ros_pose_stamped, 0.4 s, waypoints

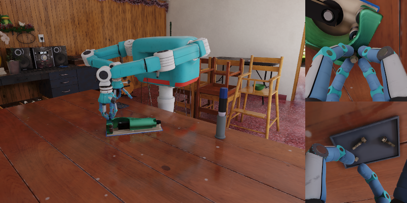R 270 -210 808, 0 0 -100, 91 41 0, 11, tips 0 -12 111, 96 0 109, 0 12 111, -95 0 110. L 571 55 836, 0 0 -100, 91 42 0, 14, tips 0 13 123, 14 0 123, 0 -14 123, -13 0 123. Base. Camera 1192 843 1216, -74 -60 -30, -63 78 -2
right_pose: {position: {x: 0.2698, y: -0.2098, z: 0.8075}, orientation: {x: 0.542, y: 0.840, z: 0.001, w: 0.001}}
right_gripper: {position: 0.0114}
right_thumb: {thumb_x: 0.0000, thumb_y: -0.0123, thumb_z: 0.1110}
right_index: {index_x: 0.0960, index_y: 0.0000, index_z: 0.1086}
right_middle: {middle_x: 0.0000, middle_y: 0.0125, middle_z: 0.1112}
right_ring: {ring_x: -0.0952, ring_y: 0.0000, ring_z: 0.1095}
left_pose: {position: {x: 0.5710, y: 0.0551, z: 0.8356}, orientation: {x: -0.537, y: -0.844, z: 0.001, w: 0.001}}
left_gripper: {position: 0.0137}
left_thumb: {thumb_x: 0.0000, thumb_y: 0.0133, thumb_z: 0.1233}
left_index: {index_x: 0.0140, index_y: 0.0000, index_z: 0.1235}
left_middle: {middle_x: 0.0000, middle_y: -0.0138, middle_z: 0.1230}
left_ring: {ring_x: -0.0131, ring_y: 0.0000, ring_z: 0.1230}
base: {forward: 0.0000, left: 0.0000, turn_left: 0.000}

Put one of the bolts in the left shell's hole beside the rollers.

right_pose: {position: {x: 0.2702, y: -0.2094, z: 0.8079}, orientation: {x: 0.543, y: 0.840, z: 0.002, w: -0.002}}
right_gripper: {position: 0.0110}
right_thumb: {thumb_x: 0.0000, thumb_y: -0.0118, thumb_z: 0.1105}
right_index: {index_x: 0.0954, index_y: 0.0000, index_z: 0.1086}
right_middle: {middle_x: 0.0000, middle_y: 0.0123, middle_z: 0.1108}
right_ring: {ring_x: -0.0965, ring_y: 0.0000, ring_z: 0.1081}
left_pose: {position: {x: 0.5648, y: 0.0586, z: 0.8365}, orientation: {x: -0.536, y: -0.844, z: 0.000, w: -0.001}}
left_gripper: {position: 0.0131}
left_thumb: {thumb_x: 0.0000, thumb_y: 0.0137, thumb_z: 0.1229}
left_index: {index_x: 0.0140, index_y: 0.0000, index_z: 0.1232}
left_middle: {middle_x: 0.0000, middle_y: -0.0132, middle_z: 0.1230}
left_ring: {ring_x: -0.0131, ring_y: 0.0000, ring_z: 0.1229}
